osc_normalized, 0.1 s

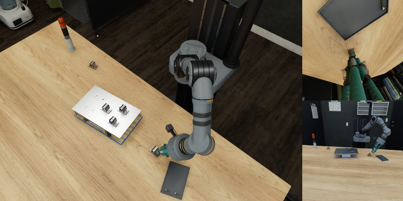R 524 196 63, 9 -48 -87, 87 47 -17, 17. Base. Camera 866 438 1080, -42 -38 -83, -67 74 0

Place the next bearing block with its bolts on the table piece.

[-0.014, -0.028, 0.017, 0.143, -0.047, 0.020, 0.25, 0.000, 0.000, 0.000]
